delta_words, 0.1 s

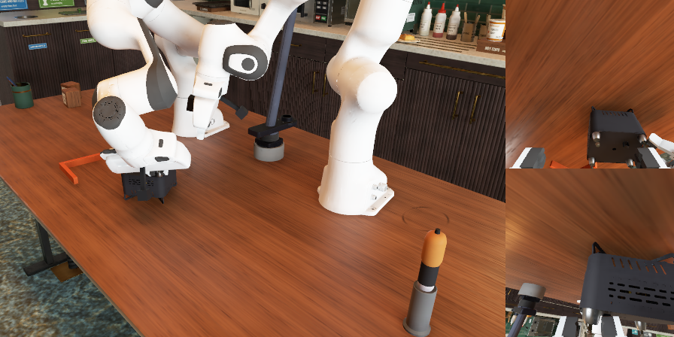R -238 508 1046, 17 77 62, -99 13 10, 20. L -126 431 1158, -18 98 1, -8 0 -100, 80. Camera 1368, 1 43 90, 100 -1 0

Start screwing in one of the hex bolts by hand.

R left 1 up 7 near 2 L right 16 up 37 near 16 tipaway 0
